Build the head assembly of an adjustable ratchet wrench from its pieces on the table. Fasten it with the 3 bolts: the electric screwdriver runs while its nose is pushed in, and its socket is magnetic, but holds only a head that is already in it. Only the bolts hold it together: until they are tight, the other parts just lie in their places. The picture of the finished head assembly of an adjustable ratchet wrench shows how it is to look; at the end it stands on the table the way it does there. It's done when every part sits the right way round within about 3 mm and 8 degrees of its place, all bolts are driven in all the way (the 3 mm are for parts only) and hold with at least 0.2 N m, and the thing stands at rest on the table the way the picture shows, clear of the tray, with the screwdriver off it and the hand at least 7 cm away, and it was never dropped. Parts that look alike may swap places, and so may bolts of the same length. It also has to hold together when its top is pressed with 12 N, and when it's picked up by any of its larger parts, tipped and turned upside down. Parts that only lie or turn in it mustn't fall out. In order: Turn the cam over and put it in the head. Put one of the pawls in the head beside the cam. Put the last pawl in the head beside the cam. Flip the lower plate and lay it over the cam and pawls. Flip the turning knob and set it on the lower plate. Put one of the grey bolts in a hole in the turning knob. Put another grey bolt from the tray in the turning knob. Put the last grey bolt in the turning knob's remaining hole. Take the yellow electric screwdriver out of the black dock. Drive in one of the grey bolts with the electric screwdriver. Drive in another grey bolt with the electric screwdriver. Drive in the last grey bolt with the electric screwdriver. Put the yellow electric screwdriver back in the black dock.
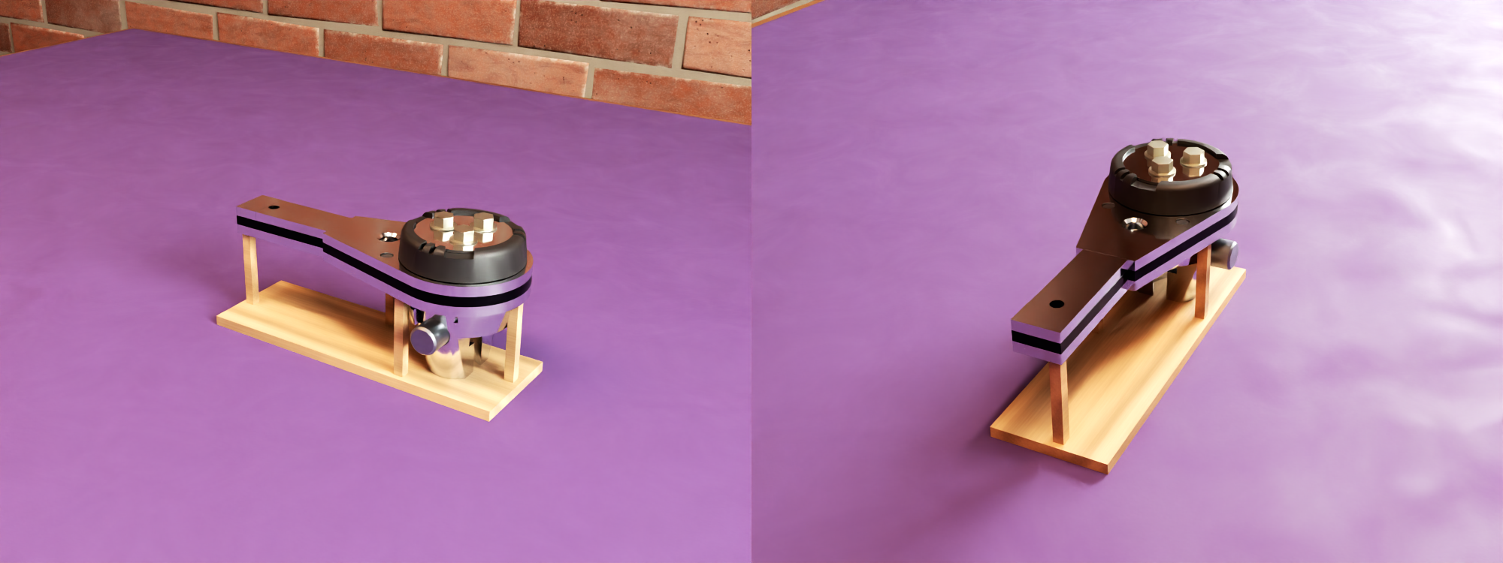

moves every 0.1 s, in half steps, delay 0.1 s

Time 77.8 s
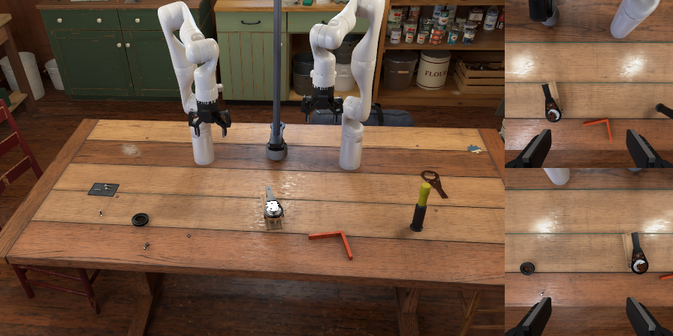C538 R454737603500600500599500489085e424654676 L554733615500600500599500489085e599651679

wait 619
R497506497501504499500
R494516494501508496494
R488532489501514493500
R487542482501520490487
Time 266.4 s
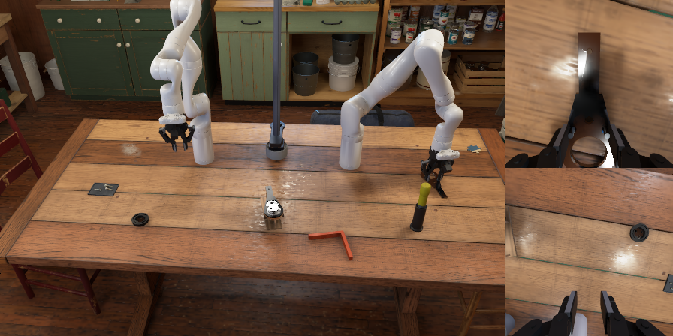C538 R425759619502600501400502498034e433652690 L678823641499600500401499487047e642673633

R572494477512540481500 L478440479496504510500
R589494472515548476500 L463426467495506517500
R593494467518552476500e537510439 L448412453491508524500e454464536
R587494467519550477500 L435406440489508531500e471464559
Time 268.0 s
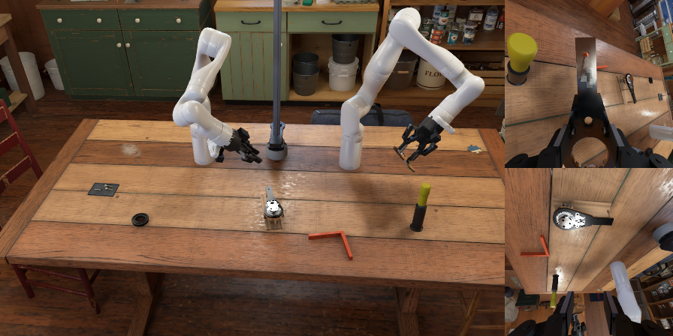C538 R500753592569568525483482597037e463671642 L628762604432570477427435519047e626659649

R579494470542530485500 L427464472484506529500
R577494472542528485500 L422468475482506530500
R577492475541524487500 L418474476482504530500
R575496477538520489500e501524470 L415482479481504531500
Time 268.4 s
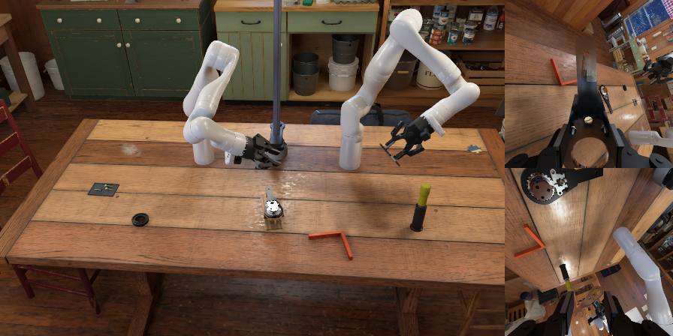C538 R517751586580552528500453588037e468679634 L612755598418551473442424531047e628661647

R568500485531516491500 L413486480479504530500
R554504491521512493500 L412490485479502530500
R538508501510508496500 L409496490482502530500
R526510505504504499500 L408504495482502530500
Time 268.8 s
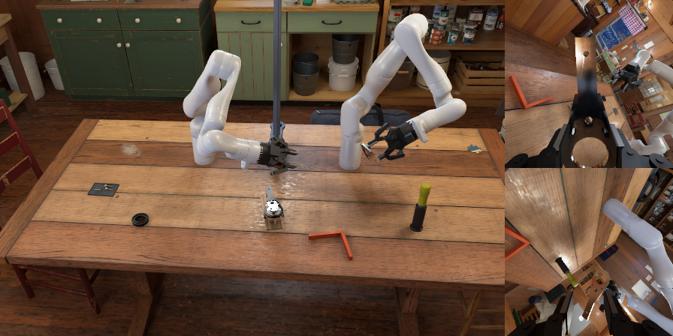C538 R530752583586543530505436577037e470683630 L593752594409528469460419544047e632664642

R516506507 L407508499479502530500
L408512503481500529500e565560444
R501502501 L411518503482500527500e588576449
L417520506483498526500e604598447
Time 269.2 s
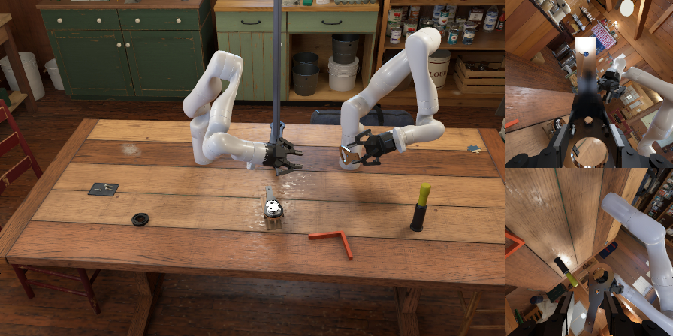C538 R533753584586542529506435576037e471683631 L571755593405502468480421557047e646676630

L424518510485498524500e599614443
L429518510486498523500e589630439
L432522510486500520500e579648438
L432522513486500520500e570670436
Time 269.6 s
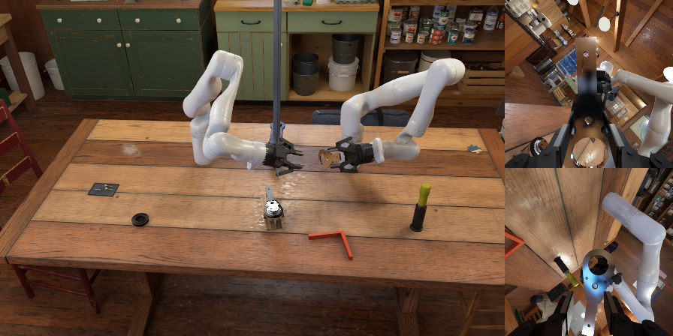C538 R533753584586542529506435576037e471682631 L557759595406484468491424565047e665704617

L432522513488498521500e551684438
L432520513488498521500
L435522513486498520500e482670430
L442520511489500517500
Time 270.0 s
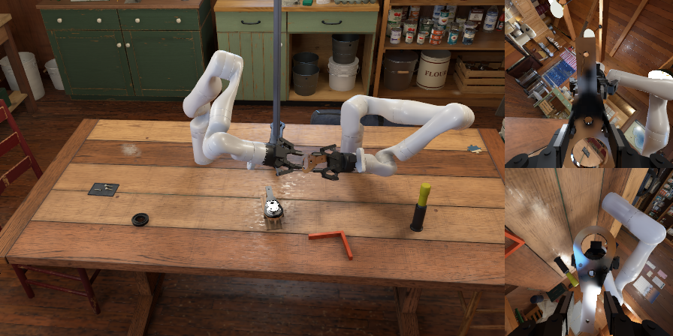C538 R533753584586542529506435576037e471682631 L543764597410468470501431572047e669741602

R501500499 L459516508493500513500
L476508505496500507500
L489504503
L493502502499500501500
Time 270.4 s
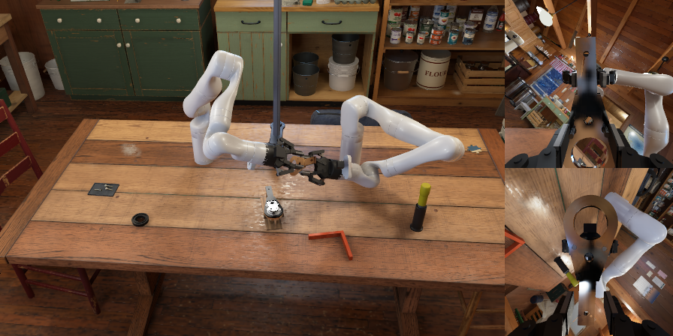C538 R533753584586542529506435576037e471683631 L535767598413459471506435576047e664755596

hold
hold
hold
hold
hold
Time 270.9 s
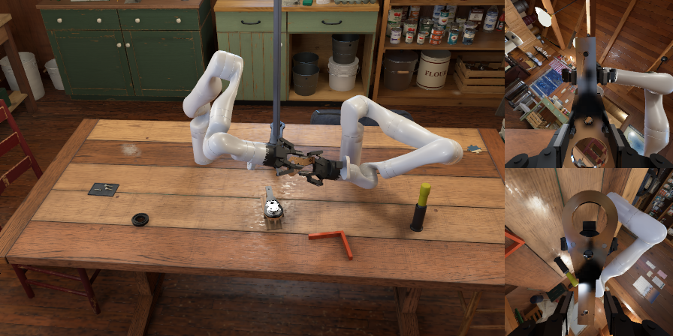C538 R533753584586542529506435576037e471683631 L535768598414459471506435576047e663756596

L500498500499500501500
hold
hold
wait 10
R499502501501502499500
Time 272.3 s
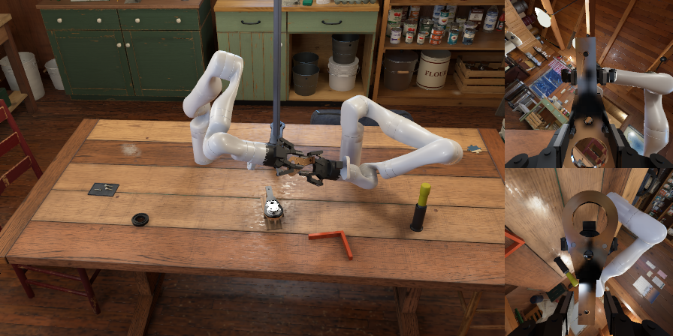C538 R533753584586542529506435576037e471683631 L535768598414458471506435576047e663757596

R500506503503502497500
R503508503506504494500
R506510503507504493500
R510510504
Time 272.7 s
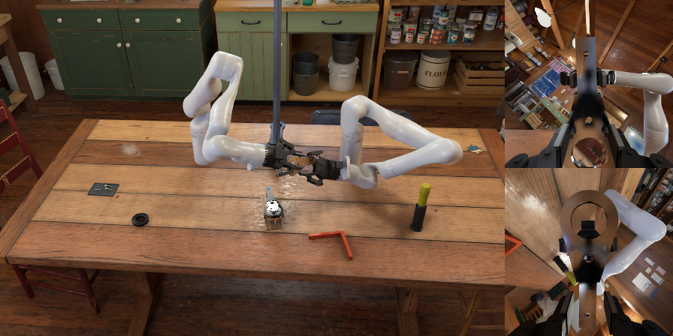C538 R534754585588538528505433574037e470684630 L535768598414458471506435576047e663757596

R513508507503502497500
R513506507
R507504501
R504502499
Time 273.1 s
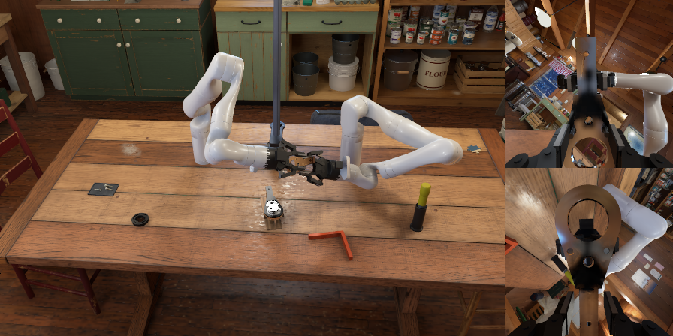C538 R536756586589536528505432573037e471684630 L535768598414458471506435576047e663757596

hold
hold
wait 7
R500498503
hold
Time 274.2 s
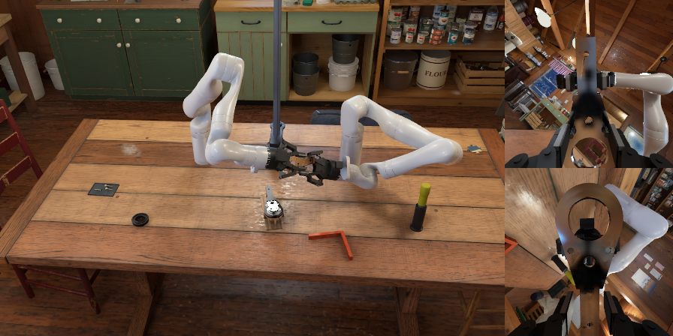C538 R536756585589536528505432573037e471684630 L535768598414458471506435576047e663757596

hold
hold
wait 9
R500500500500500500473
hold
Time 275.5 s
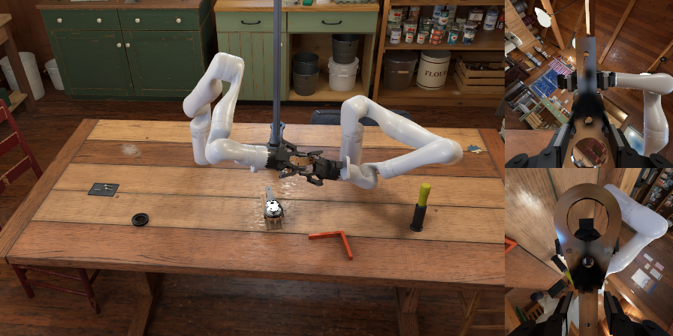C538 R536756586589536528505432573037e471684630 L535768598414458471506435576047e663757596

hold
hold
hold
hold
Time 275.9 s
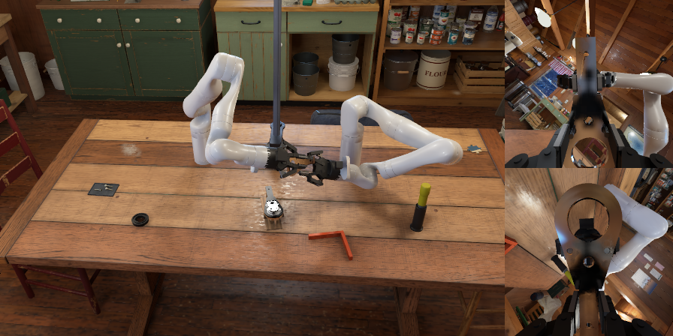C538 R536756586589536528505432573023e471684630 L535767598414458471506436576047e663757596

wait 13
L500500500500500500515
hold
hold
hold
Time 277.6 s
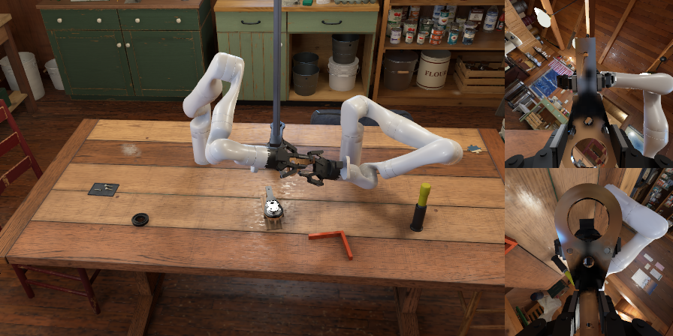C538 R536756586589536528505432573023e471684630 L535767598414458471506436576063e663757596

R500496500500500500500
hold
hold
R494498500500500500500 L506504500
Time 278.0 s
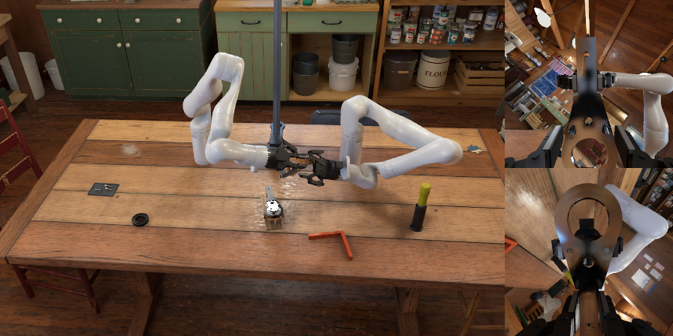C538 R536756586589537528505432573023e471684630 L535767598414458471506436576062e663757596

R490498499497498500500 L511506503
R484502499489496503500 L523510505501500499500
R482510505479492505500 L531512508501500496500
R482520510466484509500e512488522 L540508502501498487500
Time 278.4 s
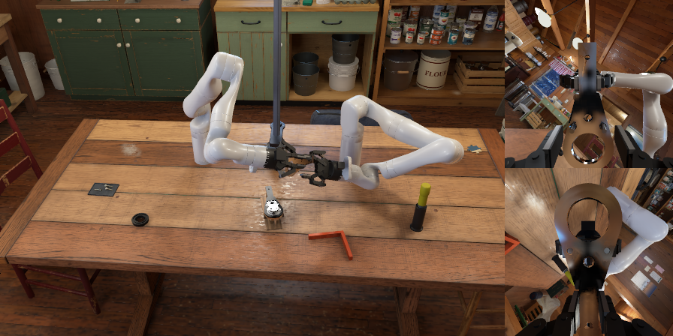C538 R533757586587540527504439579023e471682631 L539770599413460471505435576062e667755599

R483530514458480512500 L541498495501498479500e538392547
R486530517456476514500 L541488484502498466500e538338573
R485532516459478513500 L535480478503500456500e526304600
R488528516462478513500 L532476478503500453500e505296616
